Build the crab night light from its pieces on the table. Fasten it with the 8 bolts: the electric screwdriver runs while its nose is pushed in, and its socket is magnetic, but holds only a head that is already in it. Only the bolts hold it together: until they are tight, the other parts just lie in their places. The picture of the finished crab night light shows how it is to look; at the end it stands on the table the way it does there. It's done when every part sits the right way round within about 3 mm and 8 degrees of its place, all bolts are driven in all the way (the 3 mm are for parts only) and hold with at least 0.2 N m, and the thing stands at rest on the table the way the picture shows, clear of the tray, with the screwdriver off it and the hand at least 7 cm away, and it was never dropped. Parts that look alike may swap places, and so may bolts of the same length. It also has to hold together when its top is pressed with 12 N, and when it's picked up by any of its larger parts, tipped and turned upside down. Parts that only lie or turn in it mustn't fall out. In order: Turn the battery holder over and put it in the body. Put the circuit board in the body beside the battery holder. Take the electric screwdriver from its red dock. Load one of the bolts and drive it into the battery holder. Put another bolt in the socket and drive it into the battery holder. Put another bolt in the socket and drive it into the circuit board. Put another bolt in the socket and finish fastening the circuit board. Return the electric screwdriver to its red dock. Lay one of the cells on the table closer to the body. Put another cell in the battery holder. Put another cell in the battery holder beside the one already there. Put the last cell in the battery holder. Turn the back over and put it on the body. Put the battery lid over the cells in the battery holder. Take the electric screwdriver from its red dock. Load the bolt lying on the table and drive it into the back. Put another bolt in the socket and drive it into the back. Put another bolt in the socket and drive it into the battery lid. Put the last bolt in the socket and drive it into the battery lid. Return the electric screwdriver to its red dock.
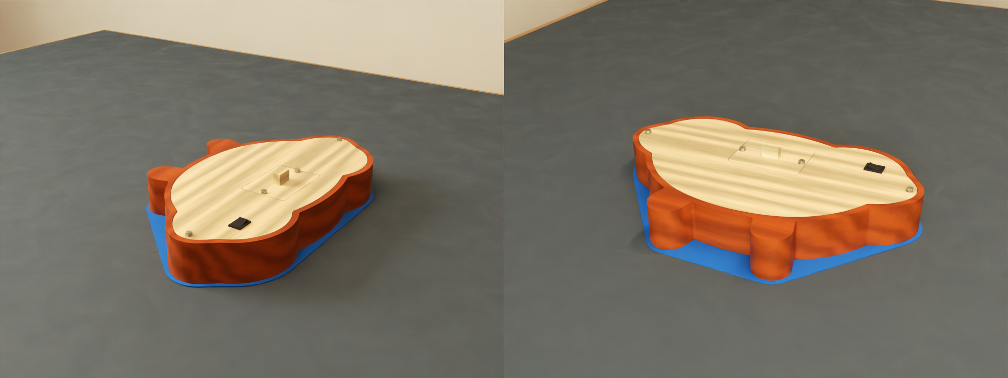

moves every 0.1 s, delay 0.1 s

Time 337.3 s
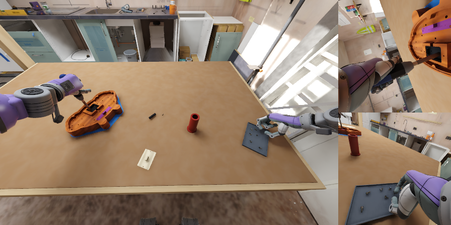C550 R610619321473595488460500592004t517533606i518560608m506544574r490540566e625541240 L388580358428534560436499423000t565404579i522459583m505463576r489470562e379530250 E500550

R499500500500497500500
R499500500500496500500
R500500500500496500500
R500499500500497500500
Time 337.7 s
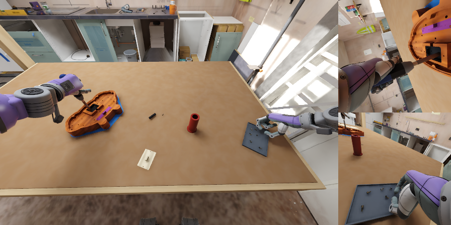C550 R610619321474596487456500590004t517533606i518560608m506544574r490540566e625541241 L388580358428534560436499423000t565404579i522459583m505463576r489470562e379530250 E500550

hold
hold
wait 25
R498502498
R494506496500501500500
